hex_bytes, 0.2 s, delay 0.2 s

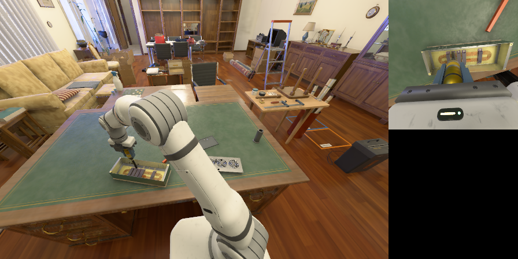R -343 553 425, 0 100 1, 99 0 -17, 33. Base. Camera 709, 0 66 75, 100 0 0

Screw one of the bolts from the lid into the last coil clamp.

800800800800800800FFF800800800
